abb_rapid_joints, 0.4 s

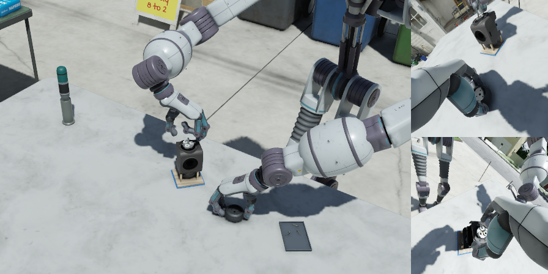R joints 59 25 -51 74 87 -96 -87, 664 -78 158, 1 -1 -100, -58 82 -1, 40, tips 22 17 145, 22 99 147, 8 55 93. L joints 80 44 -109 85 92 -25 -21, 672 175 25, -3 3 -100, -56 83 4, 55, tips 21 -19 154, 34 -94 155, 9 -94 154. Torso joints 563. Base. Camera 1482 913 1112, -54 -59 -60, -76 64 5
T_ROB_R: MoveAbsJ [58.8,24.8,-50.7,74.5,87.2,-95.8,-86.6], vmax, fine, tool0;
T_ROB_R: g_MoveTo 39.6;
T_ROB_R: Set_thumb [21.9,17.0,144.7];
T_ROB_R: Set_index [22.0,99.4,146.5];
T_ROB_R: Set_middle [8.4,54.5,92.5];
T_ROB_L: MoveAbsJ [80.0,44.4,-108.8,85.3,92.4,-24.5,-20.7], vmax, fine, tool0;
T_ROB_L: g_MoveTo 54.5;
T_ROB_L: Set_thumb [21.2,-18.7,153.5];
T_ROB_L: Set_index [34.0,-93.8,154.6];
T_ROB_L: Set_middle [9.0,-93.6,154.1];
Set_torso [563.2];
Set_base [0.0,0.0,0.0];

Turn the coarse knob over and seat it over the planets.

T_ROB_R: MoveAbsJ [58.4,24.5,-51.0,73.5,86.9,-95.6,-87.6], vmax, fine, tool0;
T_ROB_R: g_MoveTo 39.7;
T_ROB_R: Set_thumb [21.8,17.8,145.2];
T_ROB_R: Set_index [22.0,99.6,146.6];
T_ROB_R: Set_middle [8.4,54.5,92.7];
T_ROB_L: MoveAbsJ [80.1,44.4,-108.9,85.3,92.2,-24.5,-20.5], vmax, fine, tool0;
T_ROB_L: g_MoveTo 39.8;
T_ROB_L: Set_thumb [22.0,-28.8,152.5];
T_ROB_L: Set_index [33.1,-89.7,154.3];
T_ROB_L: Set_middle [9.0,-89.4,153.1];
